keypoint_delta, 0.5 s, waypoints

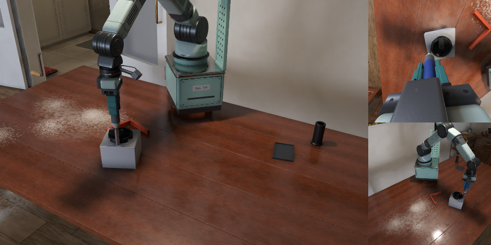R -229 580 1123, 0 100 1, 6 -1 100, 30. Camera 820, 0 49 87, 100 -1 0

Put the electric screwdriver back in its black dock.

R502466501500500527497501468
